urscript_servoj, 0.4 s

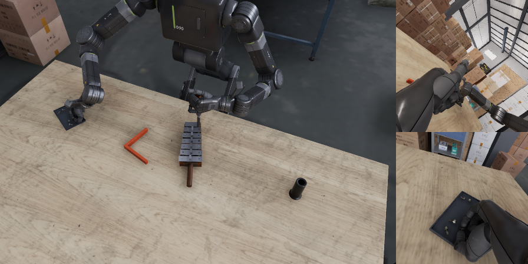R joints 54 41 -70 82 28 -103 153, 515 -380 -1, 32 -11 -94, -33 -94 0, 2, tips 18 34 106, 18 59 108, 7 44 74, -10 41 66, -22 39 59. L joints -5 29 2 119 118 -54 15, 345 117 234, -25 -96 9, -96 24 -11, 0, tips 66 -94 79, 21 -35 69, 5 -31 63, -11 -30 63, -30 -50 74. Torso joints 281. Base. Camera 1167 517 1083, -58 -25 -77, -40 91 1
servoj([0.9375, 0.7143, -1.2134, 1.4287, 0.4848, -1.7938, 2.6769]) # right
rq_move(250) # right
set_thumb([0.018, 0.034, 0.106]) # right
set_index([0.018, 0.059, 0.108]) # right
set_middle([0.007, 0.044, 0.074]) # right
set_ring([-0.010, 0.041, 0.066]) # right
set_little([-0.022, 0.039, 0.059]) # right
servoj([-0.0846, 0.5112, 0.0264, 2.0690, 2.0526, -0.9375, 0.2549]) # left
rq_move(255) # left
set_thumb([0.066, -0.094, 0.079]) # left
set_index([0.021, -0.035, 0.069]) # left
set_middle([0.005, -0.031, 0.063]) # left
set_ring([-0.011, -0.030, 0.063]) # left
set_little([-0.030, -0.050, 0.074]) # left
set_torso([0.281])
set_base([0.000, 0.000, 0.0000])

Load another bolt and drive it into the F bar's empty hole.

rq_move(255) # right
set_thumb([0.018, 0.035, 0.106]) # right
set_index([0.019, 0.052, 0.108]) # right
set_ring([-0.010, 0.041, 0.065]) # right
servoj([-0.0836, 0.5142, 0.0262, 2.0711, 2.0499, -0.9364, 0.2568]) # left
set_thumb([0.063, -0.096, 0.079]) # left
set_index([0.022, -0.036, 0.066]) # left
set_middle([0.005, -0.033, 0.059]) # left
set_ring([-0.011, -0.032, 0.059]) # left
set_base([0.000, 0.000, 0.0001])
